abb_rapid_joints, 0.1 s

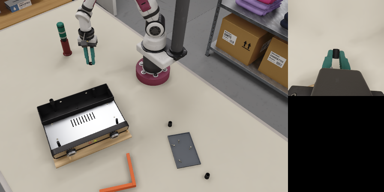R joints 45 22 130 3 34 72, 231 -194 85, 7 7 -100, -70 71 0, 16. Camera 692 695 970, -44 -48 -76, -75 66 1
MoveAbsJ [44.5,21.6,129.6,3.0,33.8,72.3], vmax, fine, tool0;
g_MoveTo 15.6;

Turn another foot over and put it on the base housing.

MoveAbsJ [47.1,20.8,130.2,25.2,43.9,41.1], vmax, fine, tool0;
g_MoveTo 9.9;
